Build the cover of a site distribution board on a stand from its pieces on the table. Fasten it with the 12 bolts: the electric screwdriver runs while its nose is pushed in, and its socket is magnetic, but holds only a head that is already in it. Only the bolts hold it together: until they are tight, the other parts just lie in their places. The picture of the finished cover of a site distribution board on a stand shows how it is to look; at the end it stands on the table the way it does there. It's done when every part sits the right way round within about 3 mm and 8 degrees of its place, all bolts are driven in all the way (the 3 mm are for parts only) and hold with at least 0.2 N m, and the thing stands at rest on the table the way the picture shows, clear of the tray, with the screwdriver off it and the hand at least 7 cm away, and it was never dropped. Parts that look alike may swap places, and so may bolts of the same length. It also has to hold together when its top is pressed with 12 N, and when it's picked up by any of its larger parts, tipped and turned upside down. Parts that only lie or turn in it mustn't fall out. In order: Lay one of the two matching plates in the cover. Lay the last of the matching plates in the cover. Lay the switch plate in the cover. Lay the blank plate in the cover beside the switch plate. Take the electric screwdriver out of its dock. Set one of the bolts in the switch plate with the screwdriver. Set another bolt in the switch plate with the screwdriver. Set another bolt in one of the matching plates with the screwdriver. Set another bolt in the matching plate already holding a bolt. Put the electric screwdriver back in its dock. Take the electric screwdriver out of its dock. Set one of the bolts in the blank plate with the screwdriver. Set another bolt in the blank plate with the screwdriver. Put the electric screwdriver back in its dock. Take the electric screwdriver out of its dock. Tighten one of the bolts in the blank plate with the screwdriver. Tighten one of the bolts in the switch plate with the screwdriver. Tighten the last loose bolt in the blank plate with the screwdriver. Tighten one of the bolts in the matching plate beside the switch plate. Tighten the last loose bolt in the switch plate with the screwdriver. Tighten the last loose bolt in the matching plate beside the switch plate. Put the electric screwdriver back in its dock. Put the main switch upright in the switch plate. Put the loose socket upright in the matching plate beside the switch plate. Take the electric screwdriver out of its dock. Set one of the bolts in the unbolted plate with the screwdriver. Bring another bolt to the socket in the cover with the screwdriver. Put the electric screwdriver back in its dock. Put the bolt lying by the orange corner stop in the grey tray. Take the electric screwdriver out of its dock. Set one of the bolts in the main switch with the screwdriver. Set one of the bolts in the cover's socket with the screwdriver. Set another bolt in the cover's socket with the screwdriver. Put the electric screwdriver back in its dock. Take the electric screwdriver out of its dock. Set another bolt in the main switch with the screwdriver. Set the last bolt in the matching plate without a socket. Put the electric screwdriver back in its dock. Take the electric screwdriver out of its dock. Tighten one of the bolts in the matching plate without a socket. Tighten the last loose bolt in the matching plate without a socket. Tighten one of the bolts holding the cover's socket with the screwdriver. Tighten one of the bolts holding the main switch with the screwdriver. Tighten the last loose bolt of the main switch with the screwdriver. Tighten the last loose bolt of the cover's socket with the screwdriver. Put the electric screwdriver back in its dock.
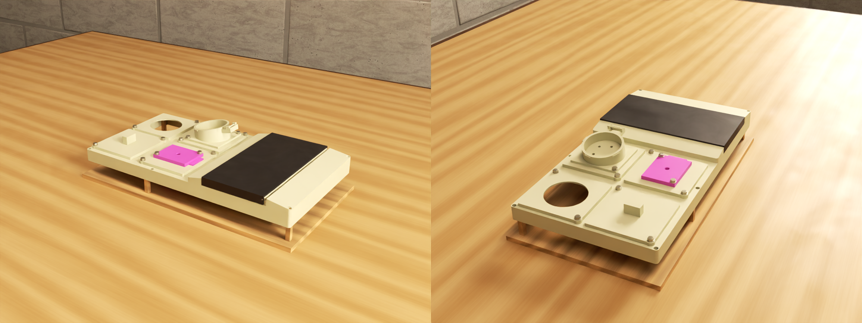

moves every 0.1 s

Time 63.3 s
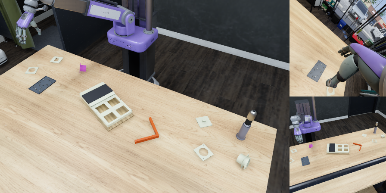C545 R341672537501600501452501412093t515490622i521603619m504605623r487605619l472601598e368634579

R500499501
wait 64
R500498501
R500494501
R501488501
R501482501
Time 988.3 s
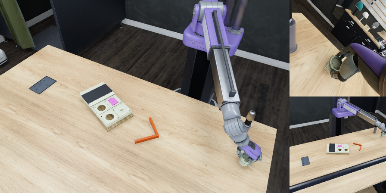C545 R620740390500600501594500466045t515518622i523578623m506577623r492528564l483531557e593686420

hold
hold
Rt500509498
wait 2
Rt499508499
Ri500498500m500493498
hold
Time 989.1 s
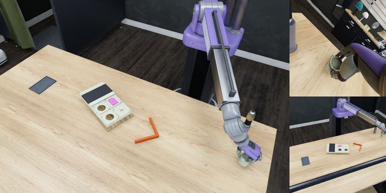C545 R620740390500600501594500466045t515518622i523578623m506577623r492528564l483531557e593686420

hold
Ri500499500
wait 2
Rt501509499
hold
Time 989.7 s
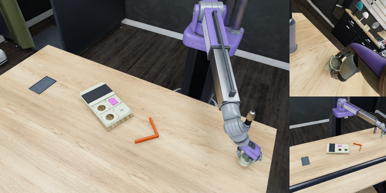C545 R620740390500600501594500466045t515518622i524578623m506577623r492528564l483531557e593686420

hold
Rt500509498
hold
R499496501
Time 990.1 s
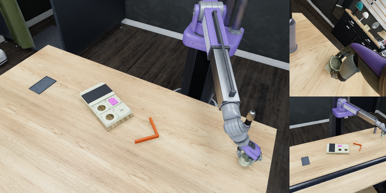C545 R620740390500600501594500466045t515518622i524578623m506577623r492528564l483531557e593686420

R498492502
R496485503
R493476503
R488469505500501500500
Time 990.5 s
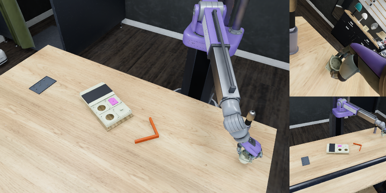C545 R618733390500600501594500465045t515518622i524578623m506577623r492528564l483531557e592681421

R483465509500502500500
R477466512501504500500
R471472514501507500500
R464480517501511500500
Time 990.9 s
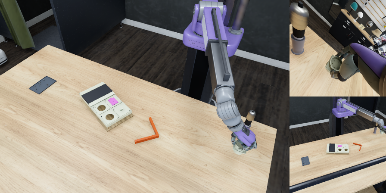C545 R607721395500600501591500458045t515518622i524578623m506577623r492528564l483531557e584669427

R457490520501514500500
R453496521501516500500
R452498521502516501500
R451498522502517501500
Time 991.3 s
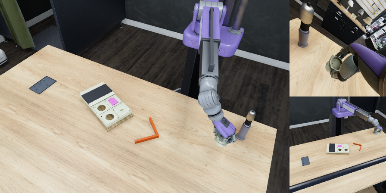C545 R587719404501600504578502438045t515518622i524578623m506577623r492528564l483531557e570667440

R452499521501517501500
R451500521501517500500
R451500521502516500500
R451499522502517501500
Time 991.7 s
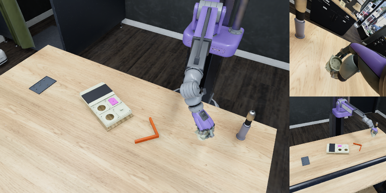C545 R566720413502600506560503420045t515518622i524578623m506577623r492528564l483531557e555667452

R452499522502517501500
R453499522502517501500
R453499521501517501500
R453499520501516501500
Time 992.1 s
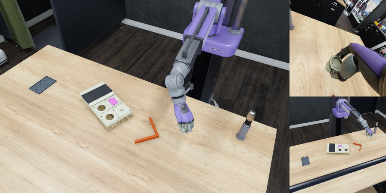C545 R546720421503600507538505408045t515518622i524578623m506577623r492528564l483531557e543667464

R452499520502516501500
R453498520502517501500
R453498521502517501500
R453498522501517501500
